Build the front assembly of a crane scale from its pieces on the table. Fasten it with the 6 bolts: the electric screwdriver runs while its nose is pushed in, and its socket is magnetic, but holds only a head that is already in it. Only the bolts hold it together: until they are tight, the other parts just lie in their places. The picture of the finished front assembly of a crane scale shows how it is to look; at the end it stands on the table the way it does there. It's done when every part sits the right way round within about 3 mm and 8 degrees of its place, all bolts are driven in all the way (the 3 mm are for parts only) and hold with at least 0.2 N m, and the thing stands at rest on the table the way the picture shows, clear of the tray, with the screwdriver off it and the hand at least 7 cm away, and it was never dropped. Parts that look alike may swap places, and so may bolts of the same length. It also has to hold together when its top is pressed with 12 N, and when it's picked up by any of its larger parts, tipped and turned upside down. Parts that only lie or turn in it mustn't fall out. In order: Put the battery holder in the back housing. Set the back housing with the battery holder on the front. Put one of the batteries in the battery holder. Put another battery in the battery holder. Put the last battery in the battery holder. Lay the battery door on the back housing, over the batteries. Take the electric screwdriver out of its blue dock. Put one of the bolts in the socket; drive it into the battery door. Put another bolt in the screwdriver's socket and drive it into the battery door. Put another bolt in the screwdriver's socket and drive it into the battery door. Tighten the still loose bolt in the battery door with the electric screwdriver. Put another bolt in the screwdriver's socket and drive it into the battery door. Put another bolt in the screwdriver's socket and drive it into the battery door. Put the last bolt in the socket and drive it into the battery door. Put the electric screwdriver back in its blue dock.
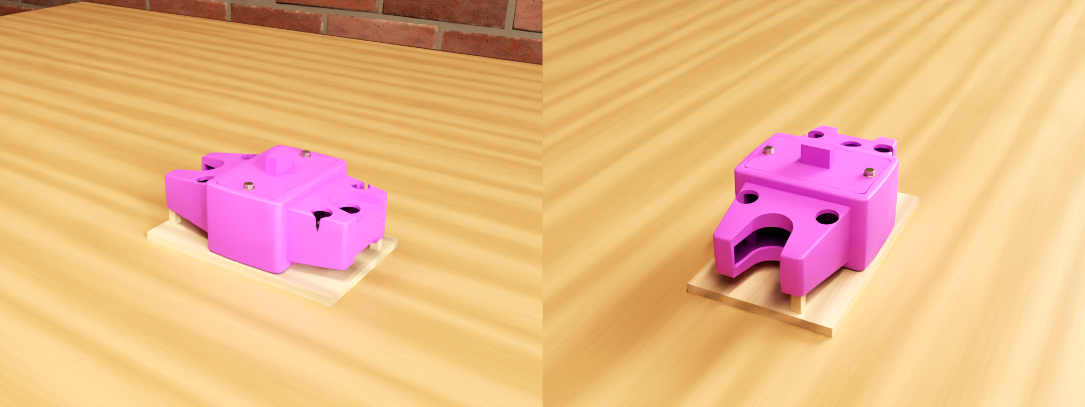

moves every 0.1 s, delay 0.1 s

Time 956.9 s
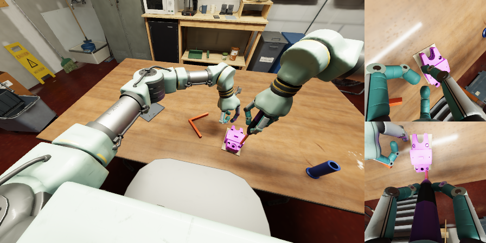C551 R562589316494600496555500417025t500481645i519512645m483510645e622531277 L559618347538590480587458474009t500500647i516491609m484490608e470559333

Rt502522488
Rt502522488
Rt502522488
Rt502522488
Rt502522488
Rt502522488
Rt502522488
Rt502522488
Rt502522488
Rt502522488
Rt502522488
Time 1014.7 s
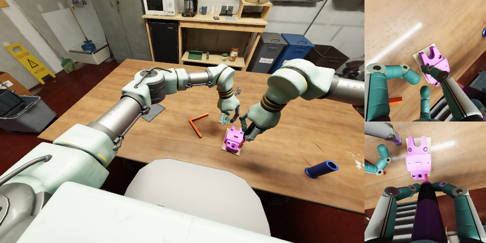C550 R565602318499600501555501417026t500481645i520512645m482509644e624542280 L560619348538590480587458474009t500500647i516491609m484490608e473560335

hold
hold
hold
hold
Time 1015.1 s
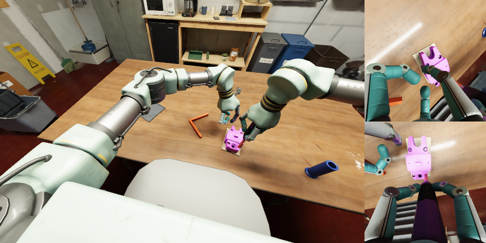C550 R565602318499600501555501417026t500481645i520512645m482509644e624542280 L560619348538590480587458474009t500500647i516491609m484490608e473560335

hold
hold
hold
hold
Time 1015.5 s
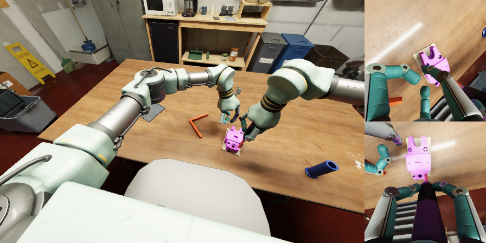C550 R565602318499600501555501417026t500481645i520512645m482509644e624542280 L560619348538590480587458474009t500500647i516491609m484490608e473560335

hold
hold
hold
hold
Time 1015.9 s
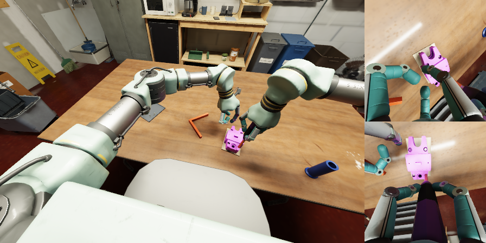C550 R565602318499600501555501417026t500481645i520512645m482509644e624542280 L560619348538590480587458474009t500500647i516491609m484490608e473560335

hold
hold
hold
hold
